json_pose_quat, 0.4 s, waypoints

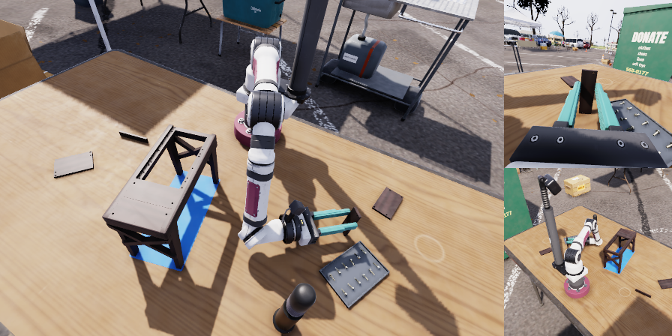R 233 380 72, -65 76 -1, 76 65 0, 28. Camera 645 293 619, -59 -28 -76, -49 87 7
{"arm": {"position": [0.233, 0.380, 0.072], "rotation": [0.639, -0.297, -0.647, -0.292], "gripper": 0.028}}

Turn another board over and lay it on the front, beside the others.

{"arm": {"position": [0.236, 0.379, 0.081], "rotation": [0.638, -0.293, -0.651, -0.290], "gripper": 0.021}}
